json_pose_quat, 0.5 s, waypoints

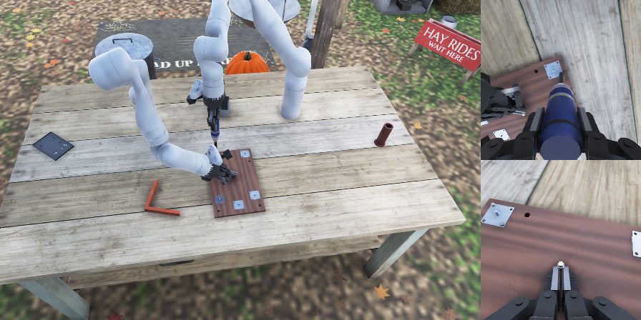R 409 -1 794, -18 69 -71, 97 26 0, 2. L 280 -47 960, 1 1 -100, -96 30 -1, 34. Camera 1171 -114 1844, -61 12 -78, 15 99 3
{"right": {"position": [0.409, -0.001, 0.794], "rotation": [0.303, -0.562, -0.733, -0.235], "gripper": 0.002}, "left": {"position": [0.280, -0.047, 0.960], "rotation": [0.006, -0.593, 0.805, -0.001], "gripper": 0.034}}

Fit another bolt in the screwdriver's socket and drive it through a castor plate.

{"right": {"position": [0.409, -0.001, 0.790], "rotation": [0.302, -0.564, -0.733, -0.234], "gripper": 0.000}, "left": {"position": [0.279, -0.046, 0.967], "rotation": [0.007, -0.593, 0.805, -0.001], "gripper": 0.000}}
